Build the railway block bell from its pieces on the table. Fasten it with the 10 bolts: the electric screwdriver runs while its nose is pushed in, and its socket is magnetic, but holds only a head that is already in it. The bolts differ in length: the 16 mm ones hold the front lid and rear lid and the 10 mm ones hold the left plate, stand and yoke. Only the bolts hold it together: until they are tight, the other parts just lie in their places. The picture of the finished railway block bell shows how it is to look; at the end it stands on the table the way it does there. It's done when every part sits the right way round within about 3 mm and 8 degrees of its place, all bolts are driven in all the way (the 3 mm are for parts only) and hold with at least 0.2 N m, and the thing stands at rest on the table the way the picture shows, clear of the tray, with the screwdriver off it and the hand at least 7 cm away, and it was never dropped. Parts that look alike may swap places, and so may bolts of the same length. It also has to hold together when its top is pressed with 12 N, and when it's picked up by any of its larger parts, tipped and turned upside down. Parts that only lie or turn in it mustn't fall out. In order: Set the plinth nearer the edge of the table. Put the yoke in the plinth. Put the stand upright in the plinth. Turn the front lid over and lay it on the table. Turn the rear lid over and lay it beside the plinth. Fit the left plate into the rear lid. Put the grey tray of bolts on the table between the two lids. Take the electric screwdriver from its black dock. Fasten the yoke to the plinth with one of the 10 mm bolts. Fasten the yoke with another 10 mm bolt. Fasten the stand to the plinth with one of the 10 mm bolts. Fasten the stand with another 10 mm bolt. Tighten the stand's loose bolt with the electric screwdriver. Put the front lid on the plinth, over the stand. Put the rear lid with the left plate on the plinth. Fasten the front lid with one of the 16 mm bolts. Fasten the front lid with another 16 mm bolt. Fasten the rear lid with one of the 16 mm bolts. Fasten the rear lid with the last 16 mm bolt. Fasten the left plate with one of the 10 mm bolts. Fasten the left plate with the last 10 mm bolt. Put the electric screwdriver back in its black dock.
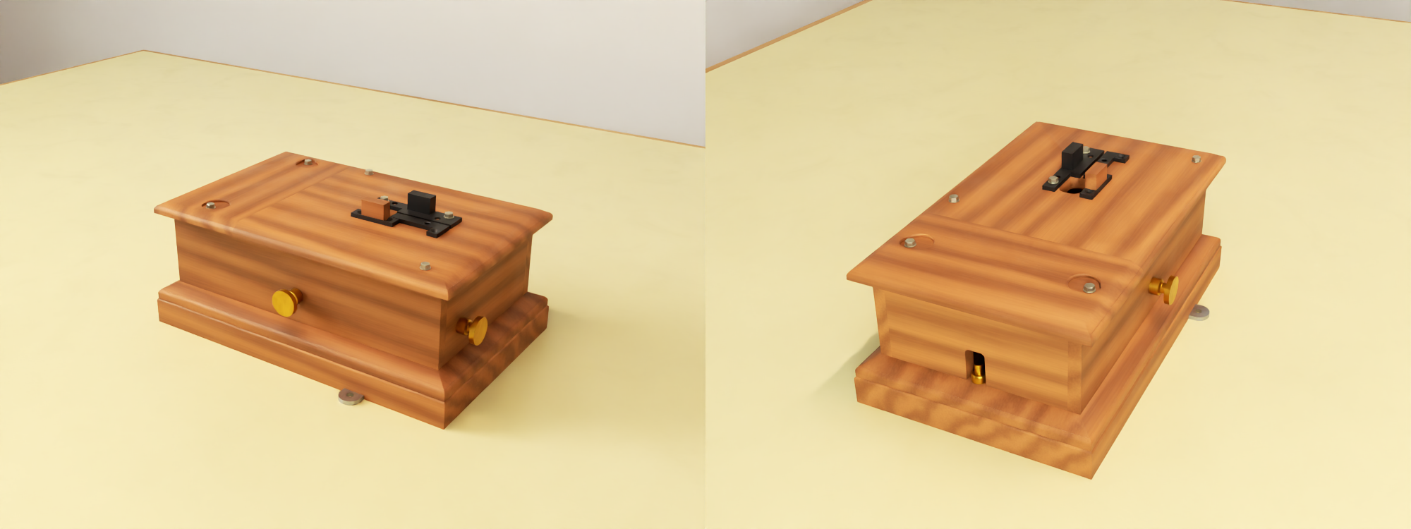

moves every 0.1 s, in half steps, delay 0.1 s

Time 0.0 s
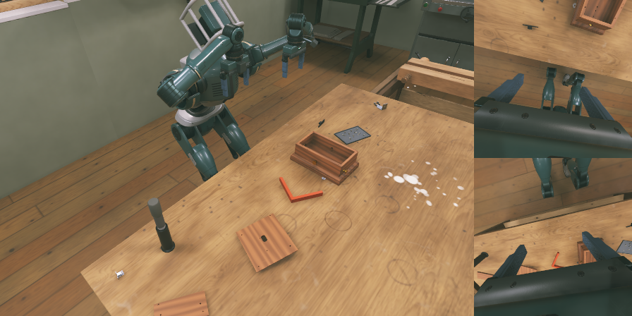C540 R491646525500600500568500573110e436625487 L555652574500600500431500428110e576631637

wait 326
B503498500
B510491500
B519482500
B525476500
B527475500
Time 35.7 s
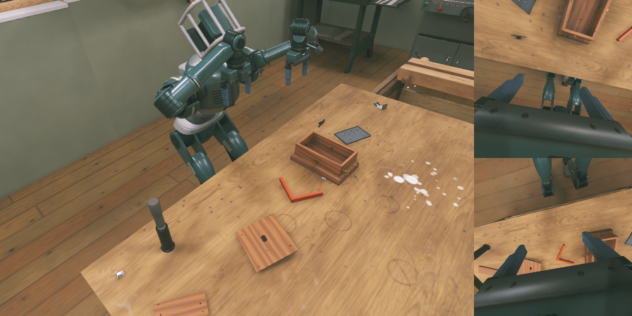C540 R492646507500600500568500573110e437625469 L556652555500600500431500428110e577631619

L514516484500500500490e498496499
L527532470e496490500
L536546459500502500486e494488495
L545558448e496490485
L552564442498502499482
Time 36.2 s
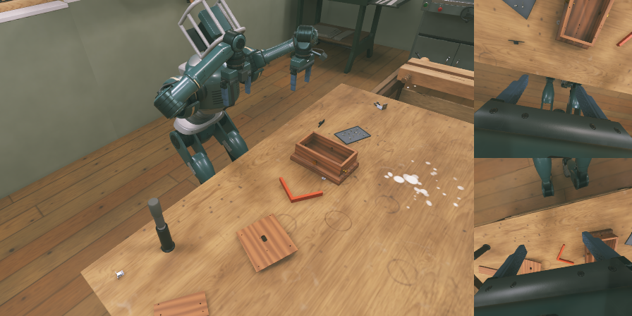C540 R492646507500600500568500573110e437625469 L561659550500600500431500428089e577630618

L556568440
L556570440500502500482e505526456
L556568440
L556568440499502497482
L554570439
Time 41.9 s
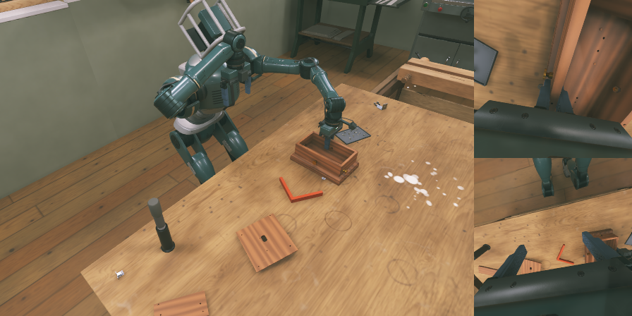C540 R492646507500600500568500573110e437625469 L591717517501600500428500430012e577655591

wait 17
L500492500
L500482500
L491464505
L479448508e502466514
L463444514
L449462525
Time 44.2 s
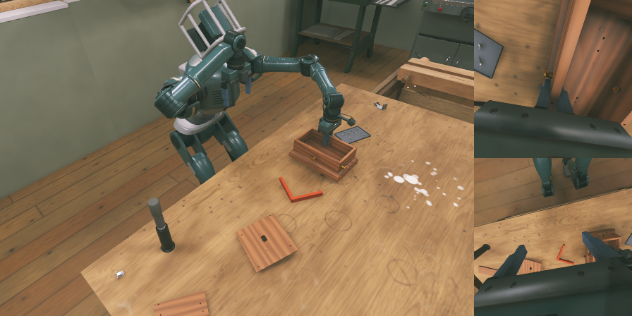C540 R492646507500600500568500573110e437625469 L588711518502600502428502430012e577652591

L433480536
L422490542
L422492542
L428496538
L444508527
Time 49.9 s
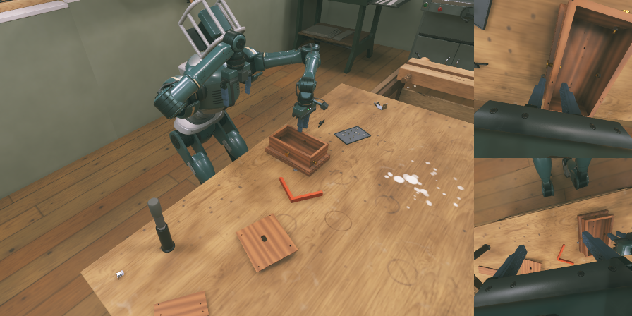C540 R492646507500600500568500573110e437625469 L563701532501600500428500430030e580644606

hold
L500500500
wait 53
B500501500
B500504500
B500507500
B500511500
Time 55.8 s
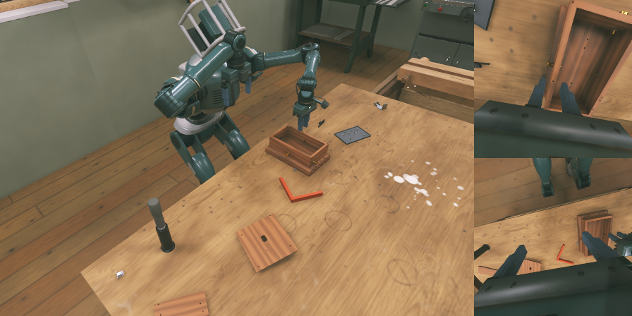C540 R493646508500600500568500573110e438625469 L564700532501600500428500430030e580644606

B500516500
B500520500
B500523500
B500526500
B500529500
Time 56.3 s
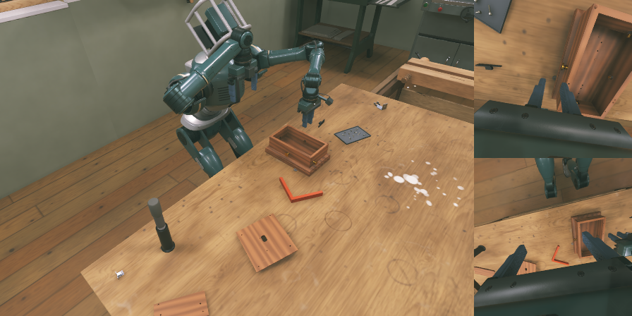C540 R499646515500600500568500573110e443625476 L571700539501600500428500430030e586644612

B500531500
B500534499
B500536499
B500537500
B500538500
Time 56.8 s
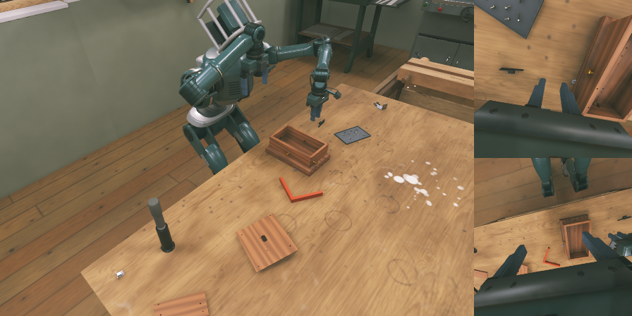C540 R511646527500600500568500573110e455625488 L583700552501600500428500430030e598644624

B500539500
B500540500
B500540500
B500539499
B500538499
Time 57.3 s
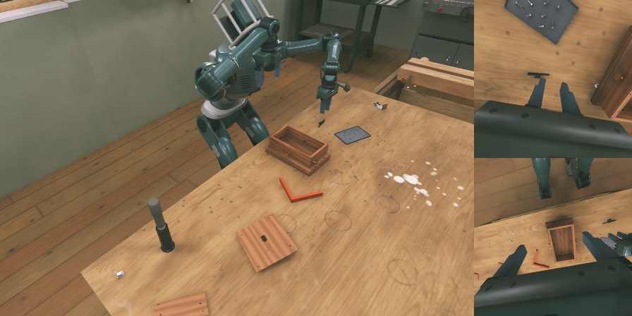C540 R526646543500600500568500573110e469625503 L597700567501600500428500430030e612644639

B500536500
B500535500
B500533500
B500530500
B500527500
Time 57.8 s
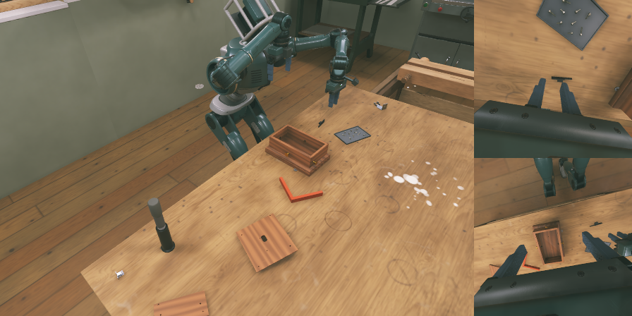C540 R538646556500600500568500573110e482625517 L610700581501600500428500431030e625644653

B500524500
B500521500
B500518500
B500514500
B500510500
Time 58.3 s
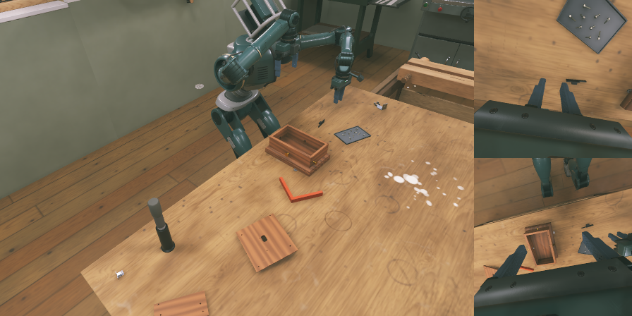C540 R546646564500600500568500573110e491625526 L618700589501600500428500431030e634644662

B500506500
hold
hold
hold
hold
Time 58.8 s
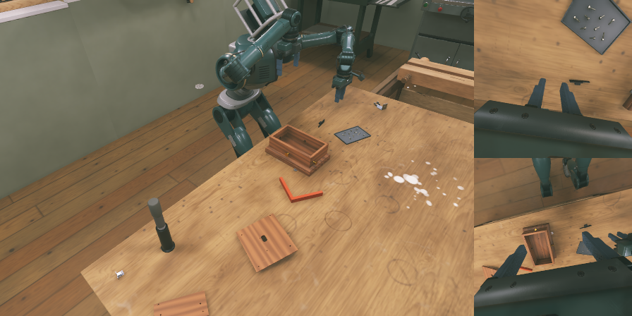C540 R548646566500600500568500573110e493625528 L619700590501600500428500431030e636644664

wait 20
L505500502500494500500
L511502505500486500500
L524504511500472500500
L535504516500458500504
L544506520500448500500
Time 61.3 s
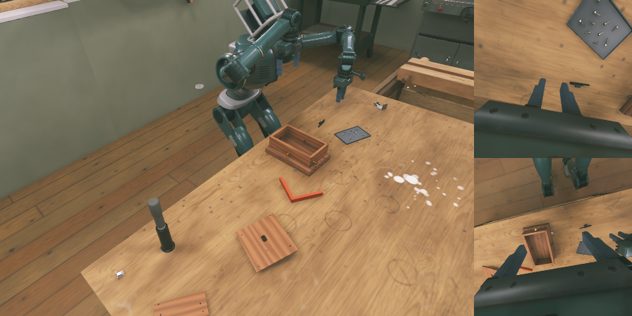C540 R548646566500600500568500573110e493625528 L622701591501600500436500423030e636644666

L549506522500442500500
L551506523500438500497
L551506523500436500500
L551506523500438500500
L554506522500438500500e501498522
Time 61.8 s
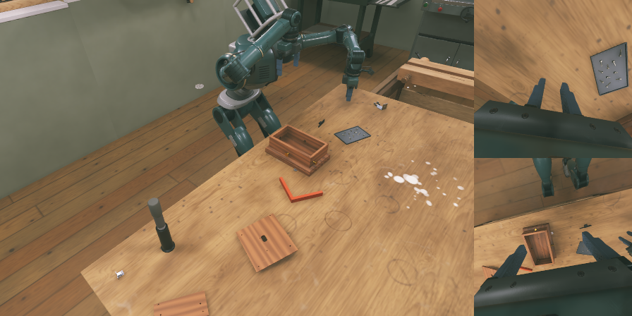C540 R548646566500600500568500573110e493625528 L634702597500600500484500401031e637645672

L552506521500438500500
L549506522500438500500
L549506522500438500500
L551508523500438500500
L551506523500438500500
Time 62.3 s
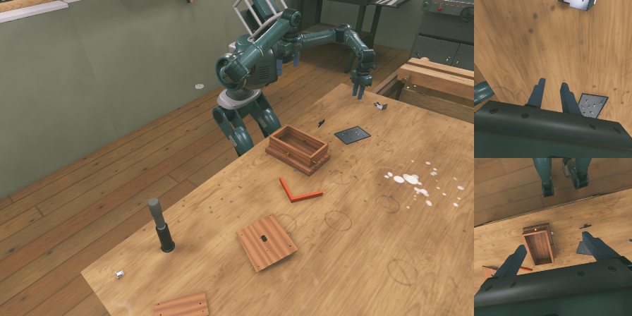C540 R548646566500600500568500573110e493625528 L648704603500600500540500408031e638646678

L551506523500438500500
L551506523501438498500
L551506523501438498500e500498509
L551506523500438500500
L551506523498438499500
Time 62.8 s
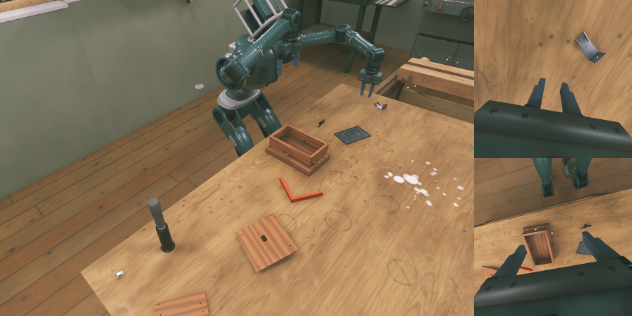C540 R548646566500600500568500573110e493625528 L661705610500600501583501445031e638647681

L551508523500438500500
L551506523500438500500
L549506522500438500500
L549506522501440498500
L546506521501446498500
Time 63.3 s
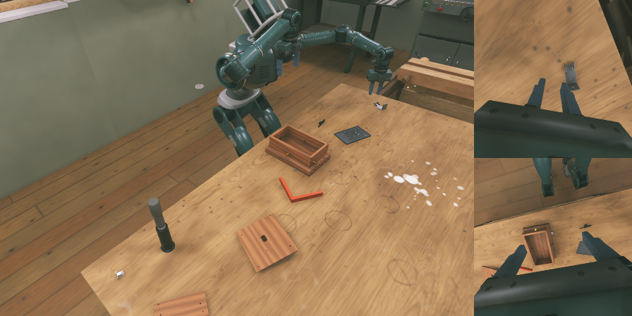C540 R548646566500600500568500573110e493625528 L675707616499600500600501499031e638648681

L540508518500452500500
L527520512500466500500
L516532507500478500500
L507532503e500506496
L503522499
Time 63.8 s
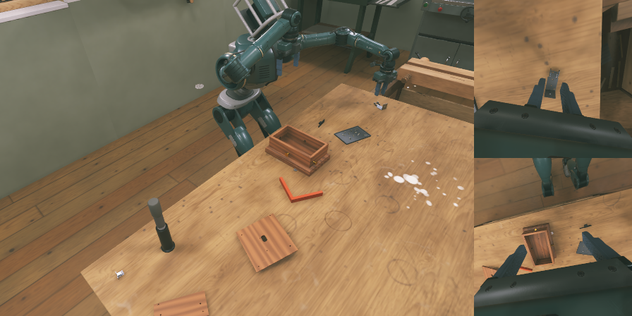C540 R548646566500600500568500573110e493625528 L684711620499600500593501536031e639651680

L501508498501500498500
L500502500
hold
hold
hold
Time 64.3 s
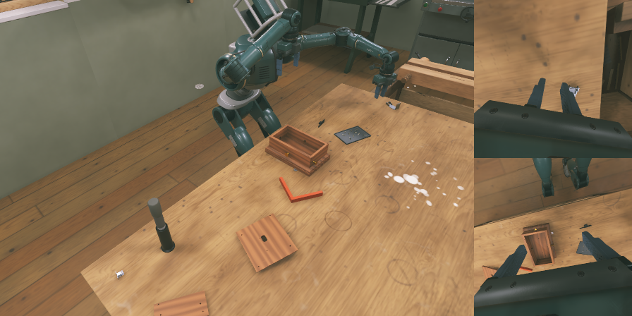C540 R548646566500600500568500573110e493625528 L684714620500600500593500537031e639651679

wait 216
L506500501496498498500
L517498501493498497500
L531496503485496493500
L544494505480492491500
L552494506476490489500
L553500504476492489500
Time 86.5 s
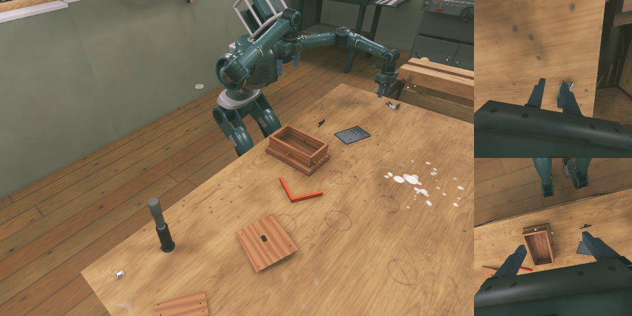C540 R548646566500600500568500573110e493625528 L690714620504599491591500541031e639652682

L544512500480494491500
L530524496487496494500
L516524494
L507518494
L502508496
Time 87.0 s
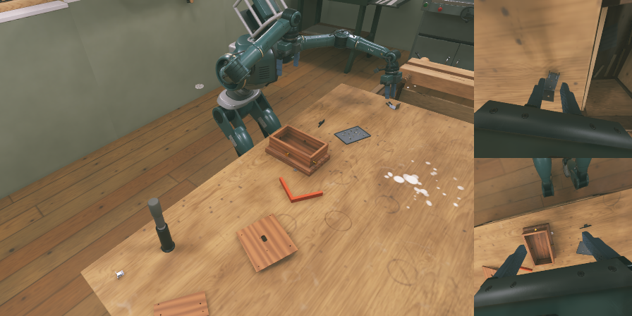C540 R548646566500600500568500573110e493625528 L700717620511597477589501545031e639656684

hold
hold
hold
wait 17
L500506500
L501514498
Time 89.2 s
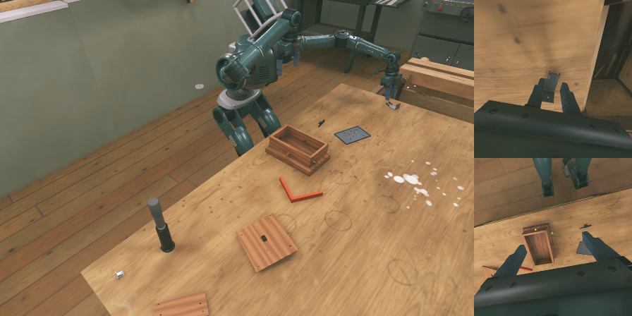C540 R548646566500600500568500573110e493625528 L700718620511597477589500545031e639657684

L502524495
L504532491
L504532491
L502524495498500499500
L501512498
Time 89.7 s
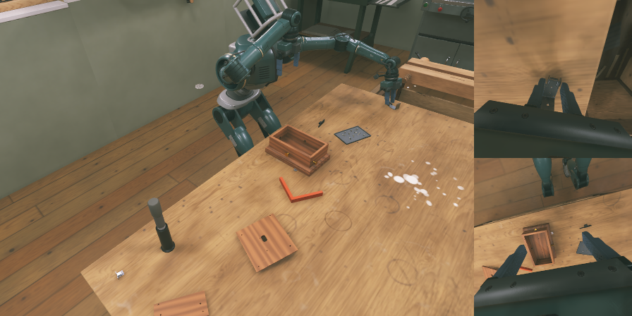C540 R548646566500600500568500573110e493625528 L701725618511597477589500545031e639659681

hold
hold
L500500500500500500469
hold
hold
hold
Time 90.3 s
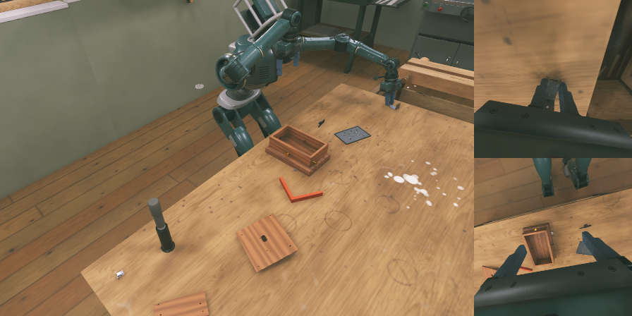C540 R548646566500600500568500573110e493625528 L701726618511596476589501545023e639660681

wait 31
L500496500
L500484500
L495470496500498500500
L483454490
L468452483500496500500
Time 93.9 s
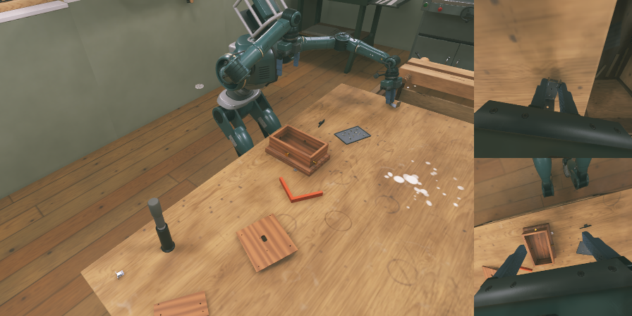C540 R548646566500600500568500573110e493625528 L700722618512597476589501546023e639659681

L454460475500494500500
L438474467500492500500
L423476461500492500500e497474512
L413476454500492500500
L407474449500490500500
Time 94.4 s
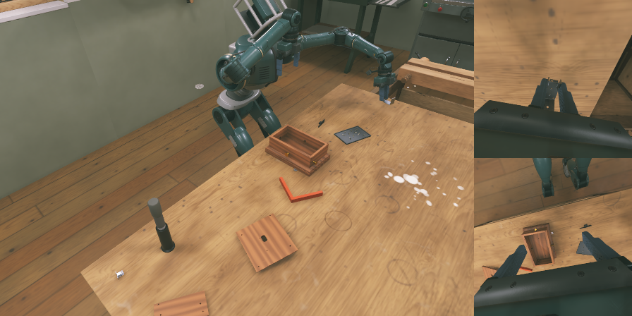C540 R548646566500600500568500573110e493626528 L685713610514596477586500551023e638652686

L407476449499490502500
L407476449499490502500
L409476450499490502500
L409474448500488500500
L409474450500488500500
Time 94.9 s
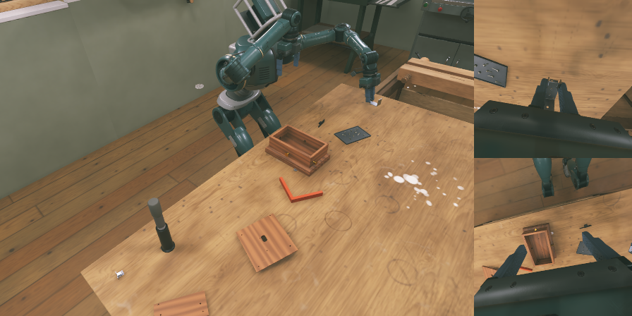C540 R548646566500600500568500573110e493626528 L660706596515596478581500559023e638647682

L409474450500490500500e494470451
L410476451499490502500
L416478453499490502500
L426480460500492500500
L440482468500494500500
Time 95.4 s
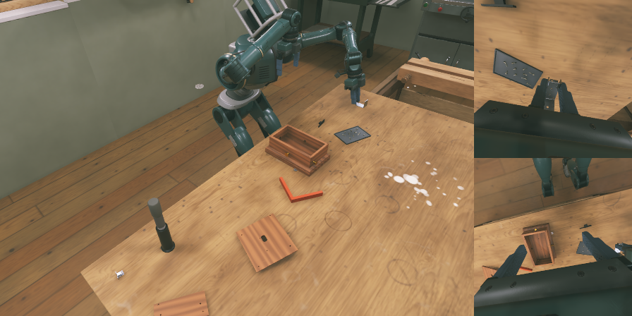C540 R548646566500600500568500573110e493625528 L637700583517596480574500567023e636640670

L453488477500496500500
L470494484500496500500
L484496491
hold
hold
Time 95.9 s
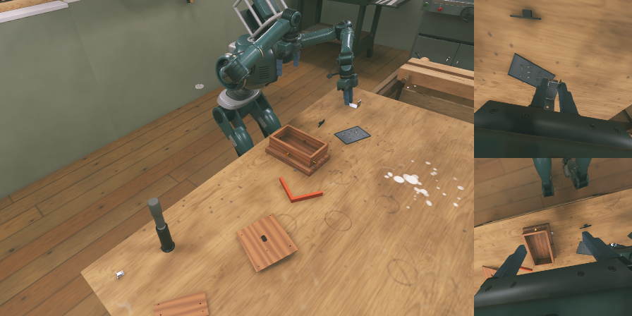C540 R548646566500600500568500573110e493625528 L628698579518596481572500569023e634637662

hold
L500500500
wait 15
B500499500
B500496500
B500492500
B500488500
B500485500
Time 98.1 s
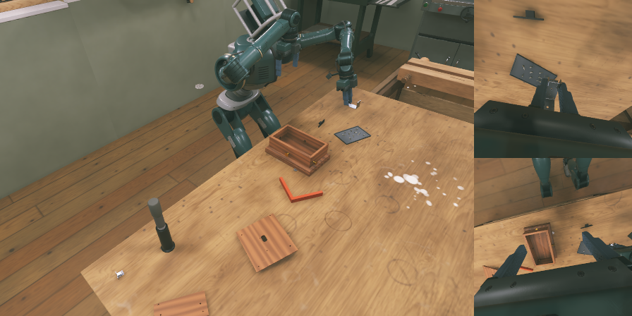C540 R546646564500600500568500573110e492625527 L626698577518596481572500569023e632637661

B500482500
B500479500
B500475500
B500472500
B500470500
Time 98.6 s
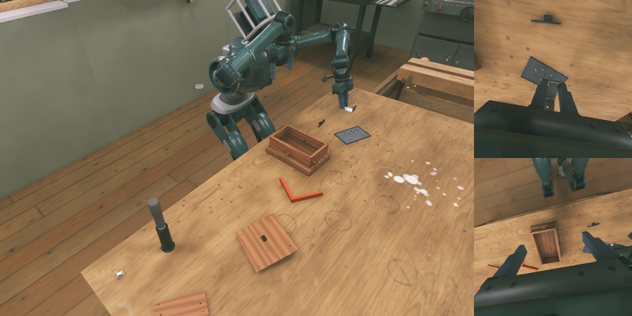C540 R539646556500600500568500573110e485625520 L619698569518596481572500569023e625637654

B500468500
B500466500
B500464500
B500463500
B501462500
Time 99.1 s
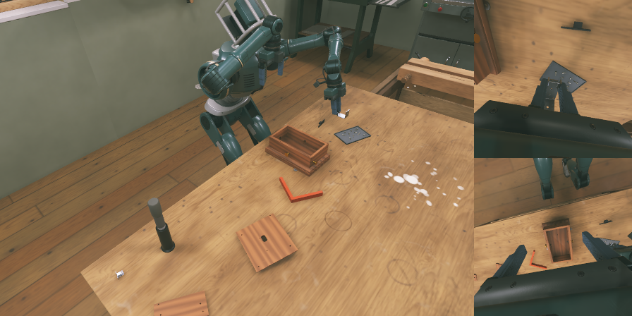C540 R526646543500600500568500573110e473625507 L606698556518596481572500569023e614637641

B501461500
B500460499
B500460499
B500460500
B500460500
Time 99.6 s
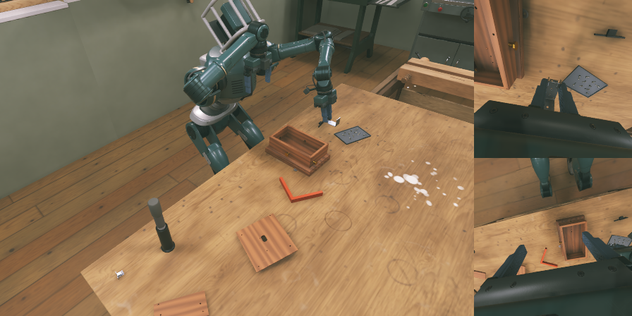C540 R512646528500600500568500573110e458625492 L592697541518596481572500569023e599637626

B500461500
B500462500
B500464500
B500466500
B500468500
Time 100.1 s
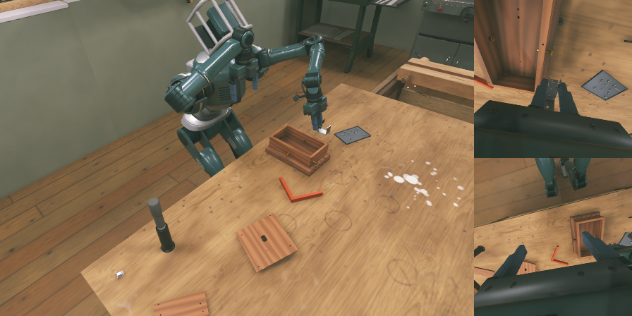C540 R498646513500600500568500573110e444625477 L578698526518596481572500569023e585637611

B500470500
B500472500
B500475500
B500478500
B500481500
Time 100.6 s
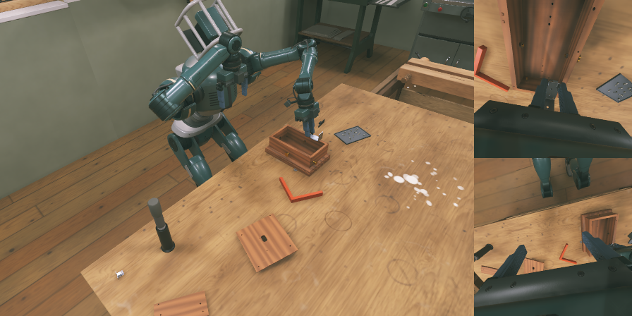C540 R488646503500600500568500573110e434625466 L568698515518596481572500569023e575637600

B500485500
B500488500
B500492500
B500495500
hold
